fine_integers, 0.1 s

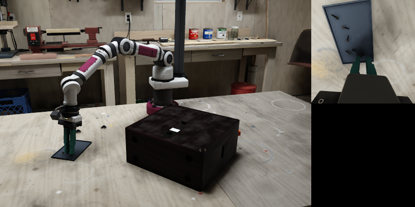R 354 -466 30, 13 -11 -99, 65 76 0, 14. Camera 1333 -389 553, -91 24 -34, 26 97 0
35421,-46626,2982,10357,27931,-923,1413

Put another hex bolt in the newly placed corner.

35423,-46622,2582,10602,27845,-945,1104
